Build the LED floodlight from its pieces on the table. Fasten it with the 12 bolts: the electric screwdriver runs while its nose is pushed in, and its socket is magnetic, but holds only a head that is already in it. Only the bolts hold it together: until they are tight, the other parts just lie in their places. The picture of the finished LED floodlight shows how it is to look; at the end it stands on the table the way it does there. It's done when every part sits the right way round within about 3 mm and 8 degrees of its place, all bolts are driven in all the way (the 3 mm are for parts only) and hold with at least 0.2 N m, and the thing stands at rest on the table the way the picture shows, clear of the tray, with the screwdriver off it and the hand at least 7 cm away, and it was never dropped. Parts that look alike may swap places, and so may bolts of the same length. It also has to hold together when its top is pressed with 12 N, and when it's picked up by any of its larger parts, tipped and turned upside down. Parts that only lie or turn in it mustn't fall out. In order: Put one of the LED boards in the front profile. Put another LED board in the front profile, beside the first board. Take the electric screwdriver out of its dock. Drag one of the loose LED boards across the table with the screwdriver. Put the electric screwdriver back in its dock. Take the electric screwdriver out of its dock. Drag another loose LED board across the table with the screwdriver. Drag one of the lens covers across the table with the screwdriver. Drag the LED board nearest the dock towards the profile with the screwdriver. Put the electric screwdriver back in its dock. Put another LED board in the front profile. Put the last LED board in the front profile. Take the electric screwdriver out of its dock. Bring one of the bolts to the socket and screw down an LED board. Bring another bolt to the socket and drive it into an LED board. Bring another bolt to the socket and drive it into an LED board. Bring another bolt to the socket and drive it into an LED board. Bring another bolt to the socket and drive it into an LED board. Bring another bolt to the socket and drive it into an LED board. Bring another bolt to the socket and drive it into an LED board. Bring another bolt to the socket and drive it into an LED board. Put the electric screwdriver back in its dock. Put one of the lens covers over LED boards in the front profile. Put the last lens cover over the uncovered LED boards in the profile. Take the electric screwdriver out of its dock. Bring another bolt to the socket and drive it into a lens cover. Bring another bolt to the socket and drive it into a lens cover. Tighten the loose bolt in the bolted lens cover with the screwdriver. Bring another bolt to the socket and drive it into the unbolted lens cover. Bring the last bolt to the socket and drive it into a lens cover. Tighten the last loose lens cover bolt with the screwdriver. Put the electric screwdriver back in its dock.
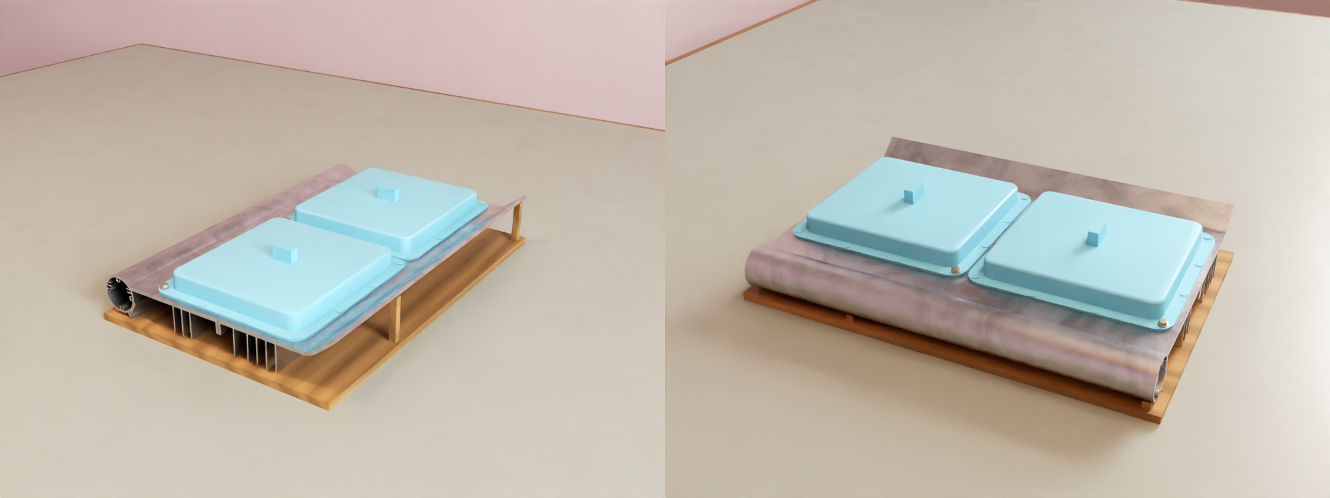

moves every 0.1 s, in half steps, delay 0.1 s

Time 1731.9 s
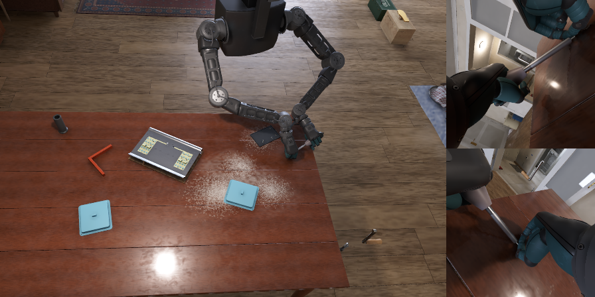C553 R620856504500600500543499410000t517541606i519550607m506545563r490543556e520794544 L658849515556573462493550586000t536437603i520465570m505467570r491469565e681788621

L500496500
hold
L500498500
hold
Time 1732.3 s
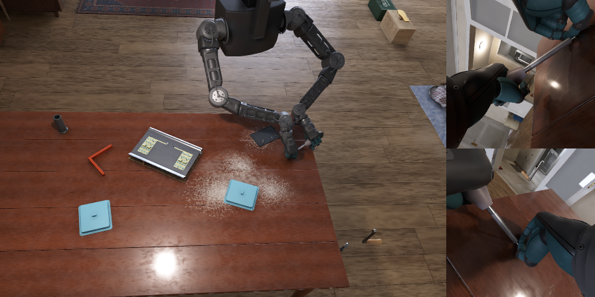C553 R620856504500600500543499410000t517541606i519550607m506545563r490543556e520794544 L658848514557573462494550586000t536437603i520465570m505467570r491469565e681787621

Lr500488487
hold
hold
hold
hold
hold
hold
Lr499488486
hold
hold
hold
hold
Lm500486491
hold
Lr498488487
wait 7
Lr499488486
hold
hold
hold
hold
Lm500486490
hold
Lr500488486
hold
hold
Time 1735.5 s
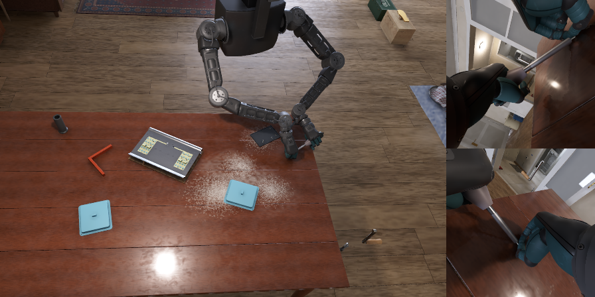C553 R620856504500600500543499410000t517541606i519550607m506545563r490543556e520794544 L658848514557573462494550586000t536437603i520465570m506467570r491469565e681787621

hold
hold
hold
Lr499488487
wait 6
Lr498488487
Lm499486491
hold
hold
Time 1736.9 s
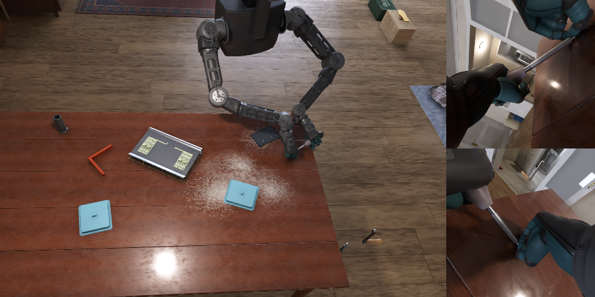C553 R620856504500600500543499410000t517541606i519550607m506545563r490543556e520794544 L658848514557573462494550586000t536437603i520465570m505467570r491469565e681787621

hold
hold
L504496503
L506494503r499488486
L512490505m500486490
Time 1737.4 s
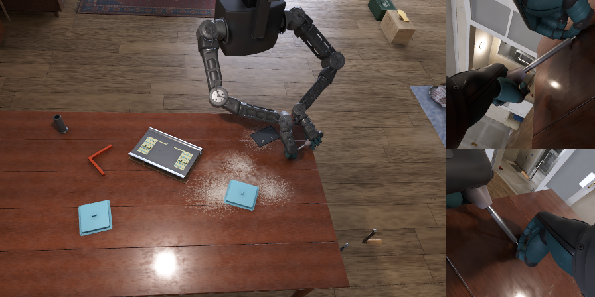C553 R620856504500600500543499410000t517541606i519550607m506545563r490543556e520794544 L659848515557573462494550586000t536437603i520465570m505467570r491469565e681787621

L514488509
L520486512
L520486512
L513490507
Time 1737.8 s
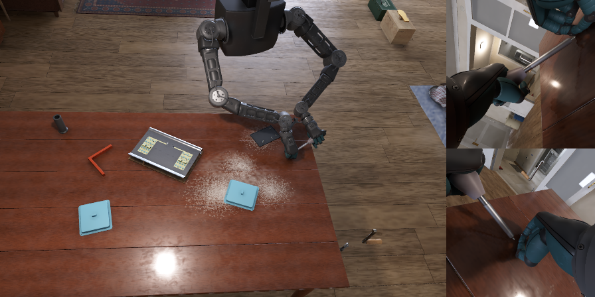C553 R620856504501600500543499410000t517541606i519550607m506545563r490543556e520794544 L662846517557573462494550586000t536437603i520465570m505467570r491469565e683786624

L504496503
Lr500488486
hold
hold
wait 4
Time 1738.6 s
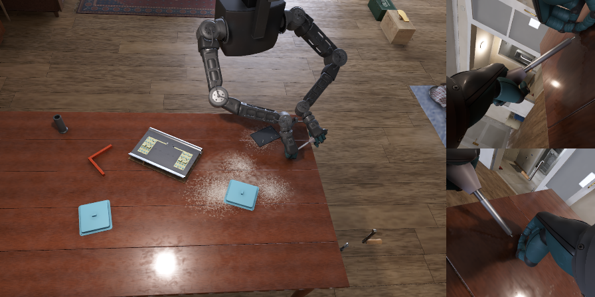C553 R620856504500600500543499410000t517541606i519550607m506545563r490543556e520794544 L663845517557573462494550586000t536437603i520465570m505467570r491469565e684785625

Li501491487r499488487
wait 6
Lr498488487
hold
hold
hold
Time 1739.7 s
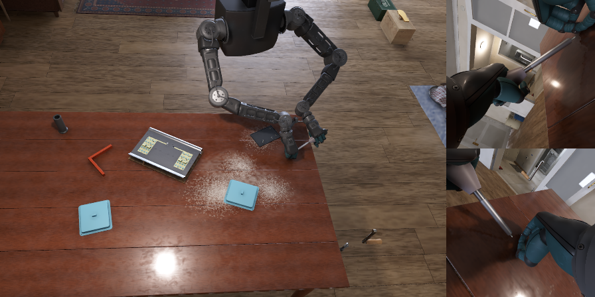C553 R620856504500600500543499410000t517541606i519550607m506545563r490543556e520794544 L663845517557573462494550586000t536437603i520465570m505467570r491469565e684785625

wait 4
Lr499488486
hold
hold
hold
Lm500486491
hold
Lr500488487
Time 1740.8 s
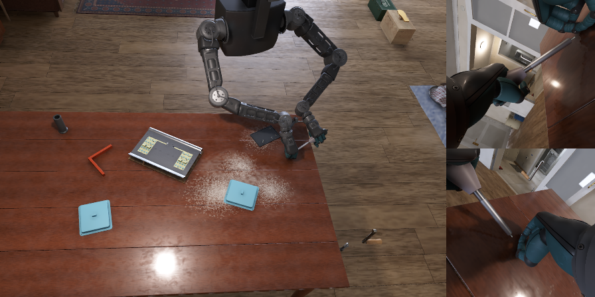C553 R620856504500600500543499410000t517541606i519550607m506545563r490543556e520794544 L663845517557573462494550586000t536437603i520465570m506467570r491469565e684785625

R498496501 L504494503
R496478502 L510488506
R487456493t503518488i503484488m500501498r500500498e479482482 L516474509501502497500m500486490
R471438479498502496500t504520486i504482486m500501499r500500499 L520454507502504495500
R451432465497504490500t503517489i503485489m500501499r500500499 L521434505502504492500i501491486r499488486e526460515
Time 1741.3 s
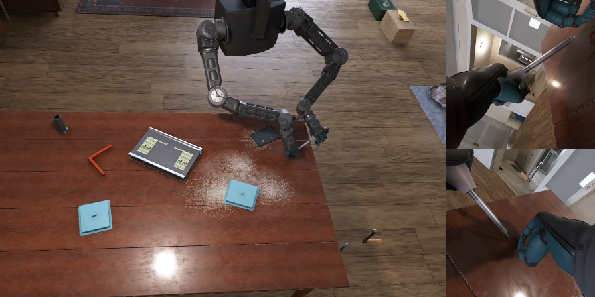C553 R618849503501600499543499410000t517541606i520550607m506545562r490543555e516791541 L666841519558572462495550587000t536437603i520465570m506467570r491469565e687782628

R438434461496506488500t504520486i504483486 L525414505503506489500
R431448456494506489500t503518488i503484488m500499501r500500501 L519412494505508484500
R422474453492506489500t502510493i502492493m500500502r500498504 L499424469505512477500
R412494450490506490500t501499499i500503499m500498509r500497509e411492503 L471440443504514470500
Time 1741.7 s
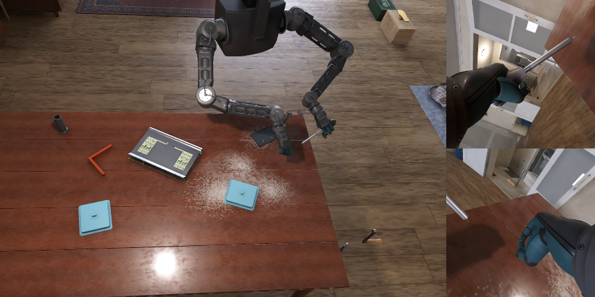C553 R605837494509599495539492408000t517541606i520550607m506545562r490543555e499789539 L670824518563566460506548588000t536437603i520465570m506467570r491469565e691774629

R405500451488506491500t501495500i499508500m500499511r500499507 L454450427507516467500
R406498453485506492500t500493501i499508501m500499508r500499506 L446456422506518465500e471486425
R409500458483504493500t500495501m500500505r500499504 L447460424506518465500
R408498464481504494500t500497500m500500502 L444464426506518465500r498488487
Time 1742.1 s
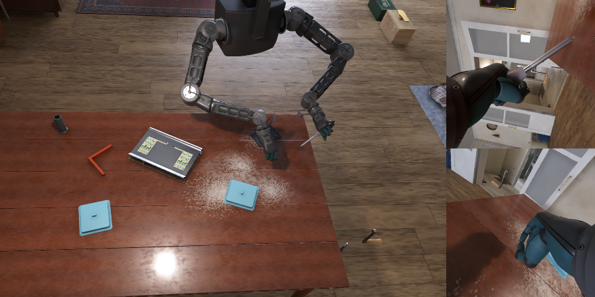C553 R585836484515598484534480408000t518536606i519558607m506544573r490541565e480787542 L661813502573550454528539588000t536437603i520465570m506467570r491469565e685771614

R401496465482504496500i500501500e419482523 L438466424507518467500
R403490468479502500500t500499500 L435466426507518467500e455478429
R411478471478500501500 L435468426507518467500
R425474479480498502500 L434472429507518467500
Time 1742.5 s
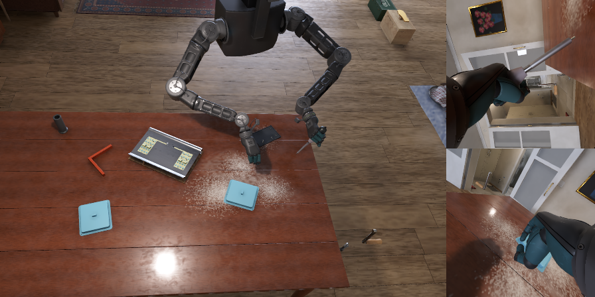C553 R567835477516595472532468411003t518534606i519560608m506544574r490540566e467784546 L650806488577535447546527585000t536437603i520465570m506467570r491469565e678769603

R441480484485498501500 L431476431507518467500e443480440
R464488488489500501500 L429478432507518467500
R485494494 L430478433505516468500
R497500499498500501500 L437480443505516472500i502491486e439480455
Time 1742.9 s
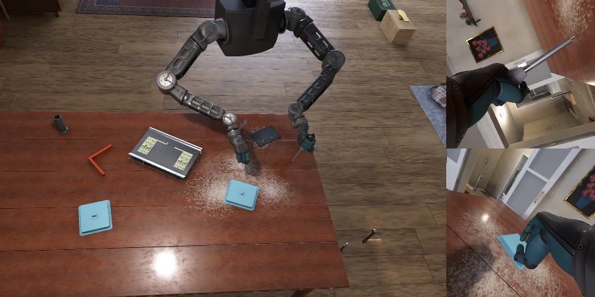C553 R554831472516590460533457416003t518534606i519560608m506544574r490540566e457780551 L633800470577515438562506578000t536437603i520465570m506467570r491469565e662764587

L448486455505512479500r499488487
L468492470504508486500
R503500501 L486498487
hold
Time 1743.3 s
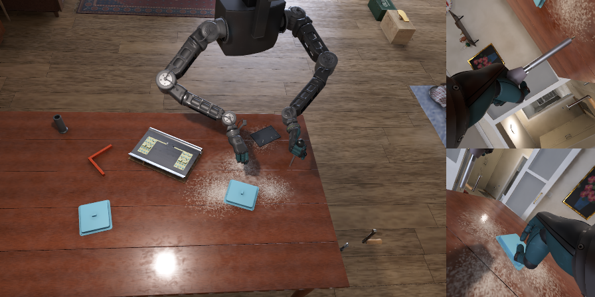C553 R553831473515590460533457416003t518534606i519560608m506544574r490540566e457779551 L623797462573505432568494573000t536437603i520465570m506467570r491469565e654762582

hold
hold
hold
hold
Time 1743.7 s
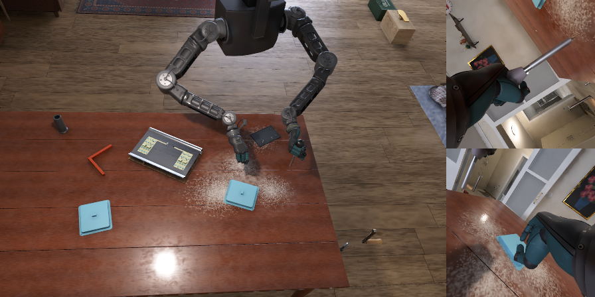C553 R554831473515590460533457416003t518534606i519560608m506544574r490540566e457779551 L623796462573505432568495573000t536437603i520465570m506467570r491469565e654762582

Li501491486m499486490 B500500499
L500500500501500502500 B500500493
B500500484
B500500475
R497500499 B500500466
